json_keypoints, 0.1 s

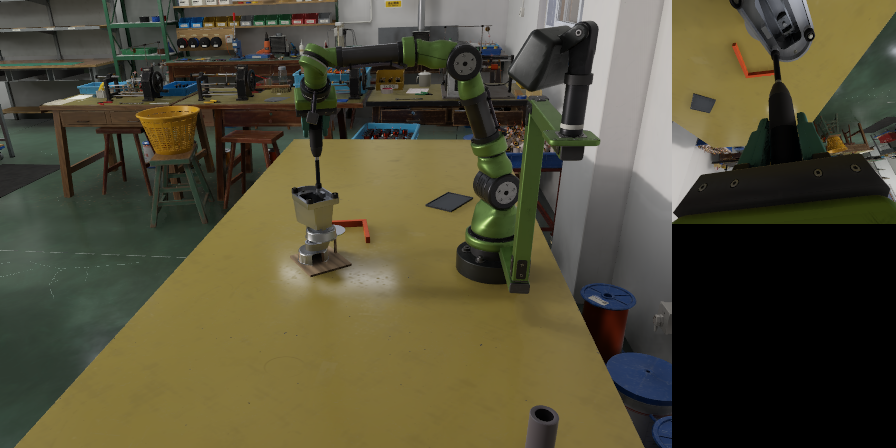R 441 -46 343, 16 -55 -82, 96 28 -1, 37. Camera 173 1244 648, 16 -91 -39, -99 -16 -4
{"arm": {"points": [421.9, 19.9, 442.1, 413.4, -53.7, 343.5, 467.9, -37.8, 343.2]}}

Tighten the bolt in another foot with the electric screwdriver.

{"arm": {"points": [422.7, 19.7, 436.3, 431.0, -48.7, 337.5, 450.4, -43.1, 337.3]}}
